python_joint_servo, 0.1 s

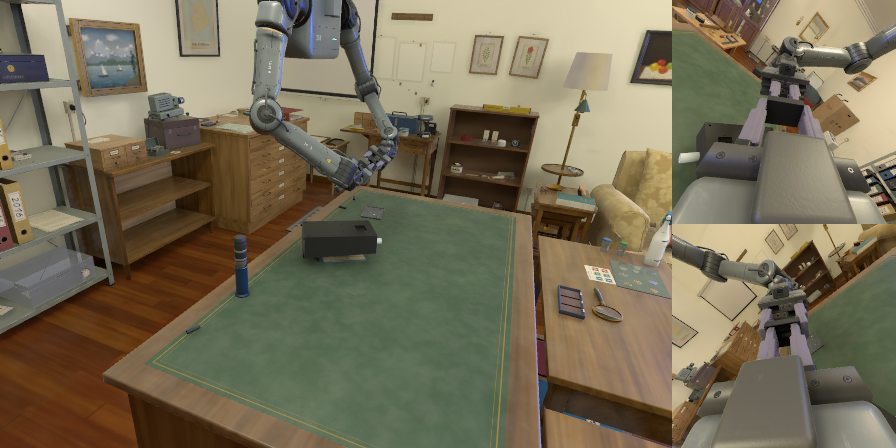R joints 0 24 -32 75 -65 32 14, 279 -13 350, 0 100 0, 87 0 -50, 21. L joints 10 35 -59 81 -35 43 33, 280 9 351, 0 -100 0, -87 0 50, 46. Torso joints 779. Base. Camera 742 -1447 750, -34 85 -40, 92 39 5
right.servo_j([-0.002, 0.427, -0.560, 1.301, -1.136, 0.554, 0.251])
right.gripper.move(0.021)
left.servo_j([0.170, 0.617, -1.033, 1.407, -0.613, 0.754, 0.578])
left.gripper.move(0.046)
torso.move(0.779)
base.move(0.000, 0.000, 0.000)

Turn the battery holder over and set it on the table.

right.servo_j([-0.001, 0.427, -0.561, 1.300, -1.138, 0.554, 0.254])
right.gripper.move(0.028)
left.servo_j([0.170, 0.617, -1.032, 1.407, -0.613, 0.754, 0.579])
left.gripper.move(0.069)
